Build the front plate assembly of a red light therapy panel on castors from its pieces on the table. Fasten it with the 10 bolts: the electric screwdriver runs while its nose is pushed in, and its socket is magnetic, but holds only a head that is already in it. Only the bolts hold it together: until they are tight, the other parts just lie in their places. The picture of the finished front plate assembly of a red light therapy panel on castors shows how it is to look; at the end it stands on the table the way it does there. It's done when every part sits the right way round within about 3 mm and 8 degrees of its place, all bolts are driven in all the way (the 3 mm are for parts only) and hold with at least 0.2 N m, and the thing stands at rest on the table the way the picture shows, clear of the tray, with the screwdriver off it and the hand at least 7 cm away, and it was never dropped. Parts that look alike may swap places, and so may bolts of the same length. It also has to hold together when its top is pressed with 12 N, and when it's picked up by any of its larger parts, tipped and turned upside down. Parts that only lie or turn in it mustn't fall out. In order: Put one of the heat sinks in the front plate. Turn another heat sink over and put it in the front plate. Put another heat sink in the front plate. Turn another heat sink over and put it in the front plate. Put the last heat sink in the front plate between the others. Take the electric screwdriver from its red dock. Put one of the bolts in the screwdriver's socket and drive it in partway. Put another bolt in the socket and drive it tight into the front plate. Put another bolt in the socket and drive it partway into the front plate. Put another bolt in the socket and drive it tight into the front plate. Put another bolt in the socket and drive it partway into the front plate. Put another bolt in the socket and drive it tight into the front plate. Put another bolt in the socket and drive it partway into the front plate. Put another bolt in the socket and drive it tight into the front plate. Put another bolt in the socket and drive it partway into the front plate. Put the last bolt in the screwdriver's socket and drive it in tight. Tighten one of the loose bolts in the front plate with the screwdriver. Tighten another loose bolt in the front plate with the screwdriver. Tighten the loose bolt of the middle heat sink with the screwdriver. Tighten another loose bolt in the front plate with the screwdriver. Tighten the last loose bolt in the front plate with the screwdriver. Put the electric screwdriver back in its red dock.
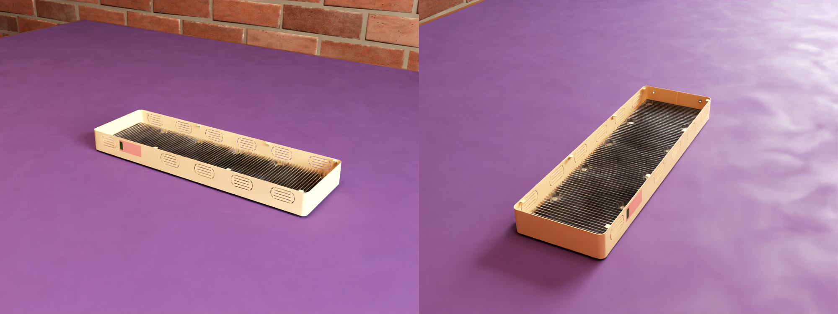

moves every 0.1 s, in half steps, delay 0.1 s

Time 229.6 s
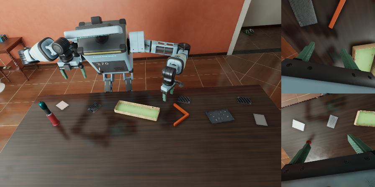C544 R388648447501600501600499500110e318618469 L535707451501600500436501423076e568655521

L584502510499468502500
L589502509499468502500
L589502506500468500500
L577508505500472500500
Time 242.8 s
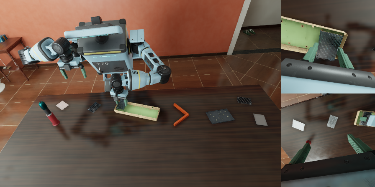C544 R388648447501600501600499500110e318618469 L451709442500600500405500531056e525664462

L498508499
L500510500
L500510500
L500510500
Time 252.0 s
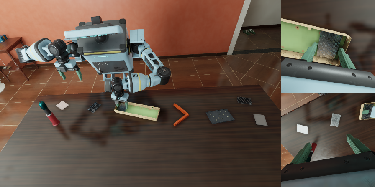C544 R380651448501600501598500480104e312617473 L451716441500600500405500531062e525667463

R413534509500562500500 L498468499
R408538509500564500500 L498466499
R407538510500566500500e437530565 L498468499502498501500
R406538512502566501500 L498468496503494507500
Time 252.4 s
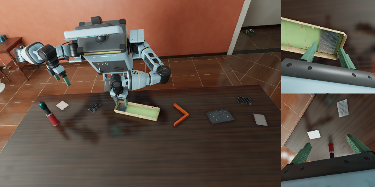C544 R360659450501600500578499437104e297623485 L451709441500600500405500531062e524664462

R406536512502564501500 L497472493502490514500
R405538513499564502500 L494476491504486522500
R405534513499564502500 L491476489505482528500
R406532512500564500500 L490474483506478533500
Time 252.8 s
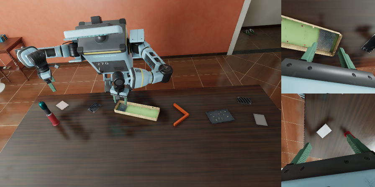C544 R339667453501600500538499407104e285631501 L450702440487599502403487522062e527663464

R405532509500566500500 L488476482506476536500
R404536508500564503500 L489478480509474536500
R402538507500564503500 L491476481509476536500
R405536509500564500500 L492474480509476536500
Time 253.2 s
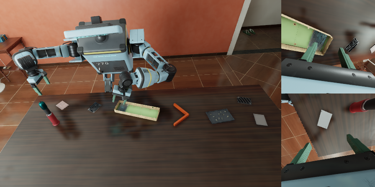C544 R318675455500600500489500401104e278639516 L447697435461592503408461502062e534666469

R408534513500564500500 L492474480511478537510
R408534513499566502500 L491474481513480536500
R406534512499566502500 L490474483516480536500
R406534512500564500500 L491474481518480537500
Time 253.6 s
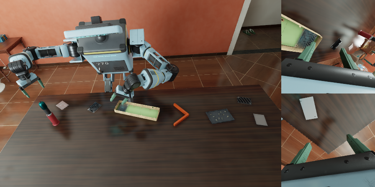C544 R297683457500600499442500418104e276644529 L445691431437578502423438484072e539670474

R406534512500564500500e500518532 L493474483518482537500
R408536513499564502500 L493472483519484535500e508518516
R406534515500566503500e499512522 L494470481521486537500
R408532513500564500500 L495468479521488537500
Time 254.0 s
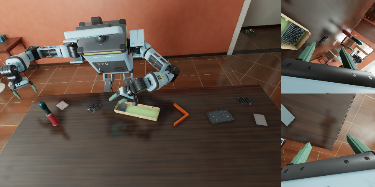C544 R277690460500600499410500456104e276647537 L444684427418557502446424464072e541675478

R408536513500564500500 L494474481523490536500
R407532510499564502500 L493470483523492536500
R406534512500564503500 L494474484525492535500
R409536511500564503500 L496472482523492536500
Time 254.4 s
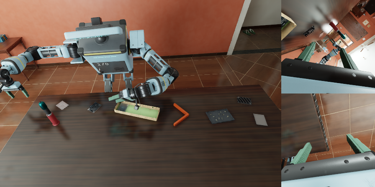C544 R255698463500600500400500505104e276648538 L442678423405532503471420447072e540681480

R413536509499562502500 L496472482523494536500
R421530508499554502500 L497476483522496531500
R435524505499546502500 L499478484517496524500
R454516502499532502500 L500484490512496518500
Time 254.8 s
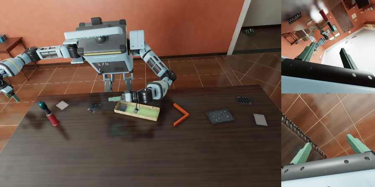C544 R237705466500600500412500548104e276648534 L442672419400508502493427433072e536688481

R471510499500518500500 L501492496506498512500
R487504498500508500500 L501496498504498505500
hold
R500500500 L499500502500500500500
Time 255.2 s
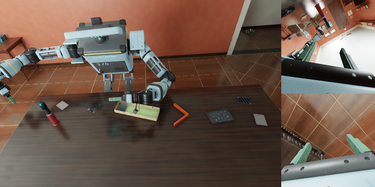C544 R231707466500600500419500559104e276648529 L442670418400500501499430429072e535690482

hold
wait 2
B500502500
B501506500
B501510500
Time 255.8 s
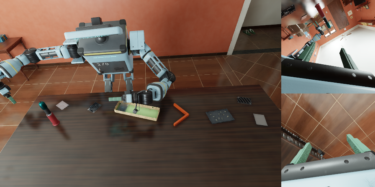C544 R232707466500600500419500559104e276648529 L442670418400500501499429429072e535690482

B502513500
B502516500
B503519500
B503522500
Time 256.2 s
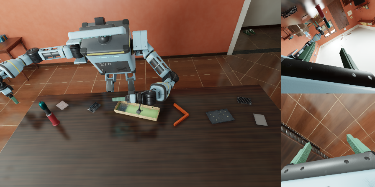C544 R238707465500600500419500559104e282648529 L448671418400500501499429429072e541690481

B503525500
B503527500
B504529500
B505531500
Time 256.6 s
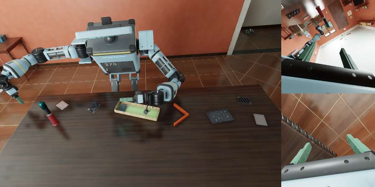C544 R250707463500600500419500559104e293648527 L460670416400500501499429429072e551690480

B505533500
B504535500
L500500500 B504536500
B505537500
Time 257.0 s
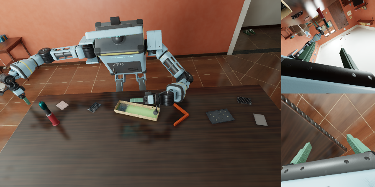C544 R265707461500600500419500559104e307648525 L475671414400500501499429429072e566690478

B505538500
B505538500
B505538501
B505538501
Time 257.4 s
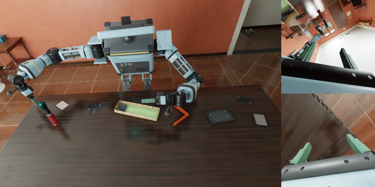C544 R281707459500600500419500559104e324648523 L492671411400500501499429429072e583690475

B505538500
B505537499
B505536500
B505534500
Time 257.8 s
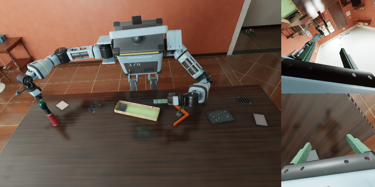C544 R298707456500600500419500559104e341648520 L508671409400500501499429429072e599690473

B505533500
B504531500
B503528500
B503526500
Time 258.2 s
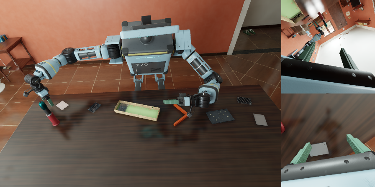C544 R312707454500600500419500559104e355648518 L523671407400500501499429429072e614690471

B503524500
B503521500
B503518500
B502514500
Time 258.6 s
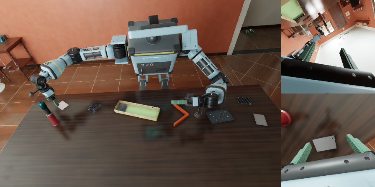C544 R323707453500600500419500559104e366648517 L533671406400500501499429429072e625690469

B501511500
B501508500
B501505500
hold
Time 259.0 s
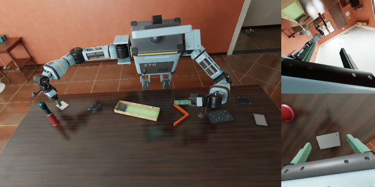C544 R327707452500600500419500559104e371648516 L537671405400500501499429429072e630690469

hold
hold
hold
hold
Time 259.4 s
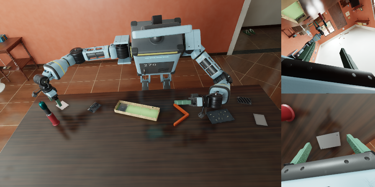C544 R327707452500600500419500559104e372648516 L537671405400500501499429429072e630690469

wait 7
R500502500
R503510500
R504518501
R507526505
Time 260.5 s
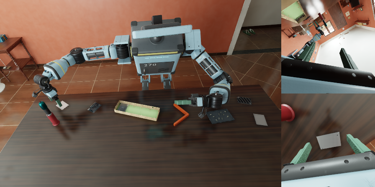C544 R327708452500600499419500558104e372648516 L537671405400500501499429429072e630690469

R507528505
R507524505
R506518502
hold
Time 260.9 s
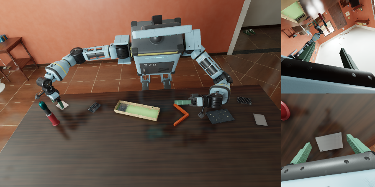C544 R329714453500600500419500559104e372649517 L537671405400500501499429429072e630690469

hold
hold
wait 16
R500502503500500500494
R504504505
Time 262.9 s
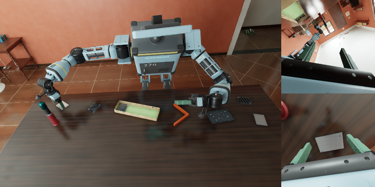C544 R329715453500600500419500559104e372649517 L537671405400500501499429429072e630690469

R507506510
R508510516
R508516520500502500500
R505518513
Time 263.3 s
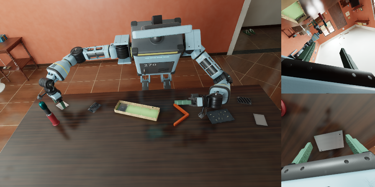C544 R330716455500600500419500559098e372649520 L537671405400500501499429429072e630690469

R503518507
R502514501
R500510500
hold
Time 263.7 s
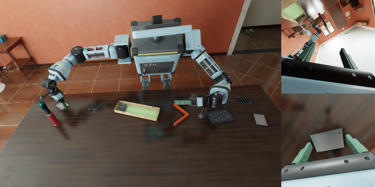C544 R331720457500600500419500559098e372649522 L537671405400500501499429429072e630690469

hold
R501500498500500500474
hold
hold
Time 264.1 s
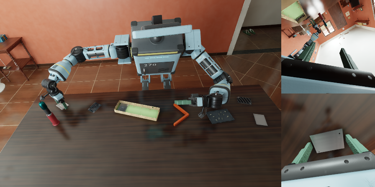C544 R331720457500600500419500559093e372649521 L537671405400500501499429429072e630690469

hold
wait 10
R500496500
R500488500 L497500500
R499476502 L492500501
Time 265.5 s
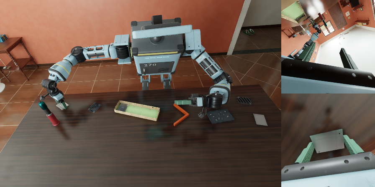C544 R331720457500600500419500559085e372649521 L537671405400500501499429429072e630690469

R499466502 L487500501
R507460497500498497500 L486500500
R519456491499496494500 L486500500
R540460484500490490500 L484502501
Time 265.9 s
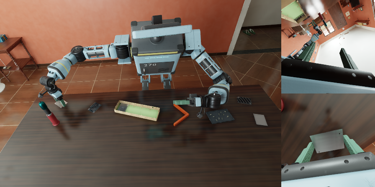C544 R332713457501600499419501559085e371648523 L535671405400500501499429429072e629691468

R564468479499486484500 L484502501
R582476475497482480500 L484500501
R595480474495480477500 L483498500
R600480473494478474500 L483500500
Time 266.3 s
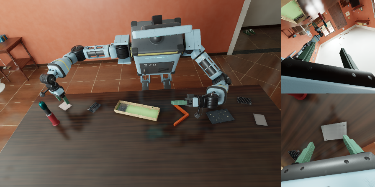C544 R345706452511599498414510550079e372648524 L531671405400500501499429429072e628691467

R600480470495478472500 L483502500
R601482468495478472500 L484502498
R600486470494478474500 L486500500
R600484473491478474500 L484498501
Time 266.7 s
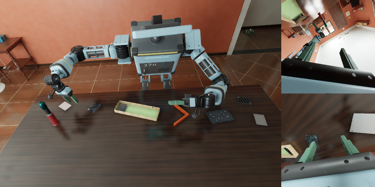C544 R367702446530595498411529535072e371647522 L527671405400500501499429429072e626691465

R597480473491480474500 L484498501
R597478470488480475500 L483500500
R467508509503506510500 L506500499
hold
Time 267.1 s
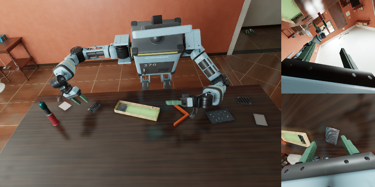C544 R389697440548588498414548517072e372647518 L524671405400500501499429429072e624691464

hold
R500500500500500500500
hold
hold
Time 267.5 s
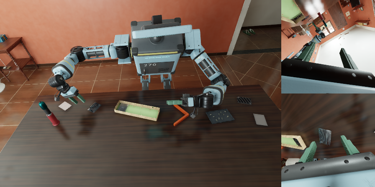C544 R379699443540591498412540525072e371647520 L526671405400500501499429429072e625691465

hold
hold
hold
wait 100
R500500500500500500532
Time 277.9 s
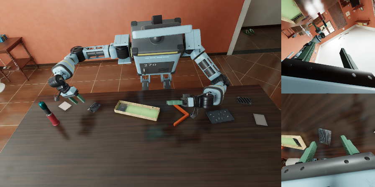C544 R379699443540592498412539525072e372647520 L526671405400500501499429429072e625691465

R492502501500502503500
R478504504501506506500
R454508509502510511500
R434514514504514518500
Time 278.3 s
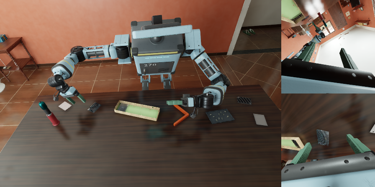C544 R375700443537593497411537528104e371647520 L526671405400500501499429429072e625691465

R414518518505518523500
R401518518505522528500
R397520520506524529500
R396522522506524529500
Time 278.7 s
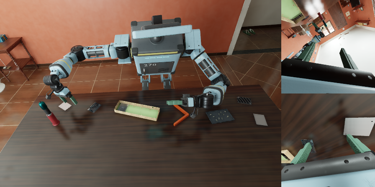C544 R356704447519598497411519542104e371647522 L526671405400500501499429429072e625691465

R410524520504520525500
R430526516503516520500
R453528511502510514500
R475530504501506508500
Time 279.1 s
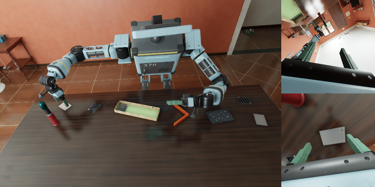C544 R338710451503600499416503555104e371647521 L526671405400500501499429429072e625691465

R490528500501502506500
R497520498
R500510497
hold
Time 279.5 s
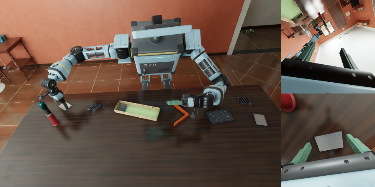C544 R336715452500600500417500556104e372647520 L526671405400500501499429429072e625691465

hold
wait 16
R500500500500500500494
R500502503
R504504508
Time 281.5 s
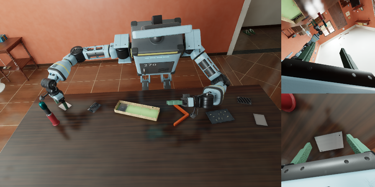C544 R336715452500600500417500556098e372648520 L526671405400500501499429429072e625691465

R508510513500502500500
R508514516
R502518514
R500520507
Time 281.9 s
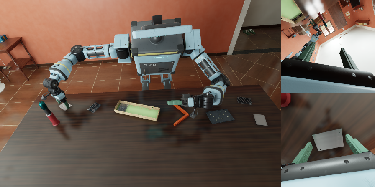C544 R337717454500600500418500557098e371647522 L526671405400500501499429429072e625691465

R499516502
R500510500
R501506498
hold
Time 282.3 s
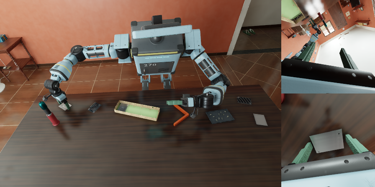C544 R337720455500600500418500557098e371647522 L526671405400500501499429429072e625691465

hold
R500500500500500500474
hold
hold
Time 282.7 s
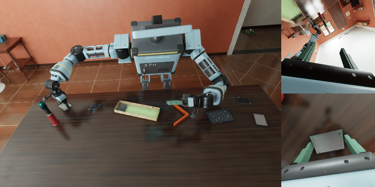C544 R337721455500600500418500557085e371647522 L526671405400500501499429429072e625691465

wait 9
R500498500
R500492500 L497500500
R502484501
R502472501 L494500501
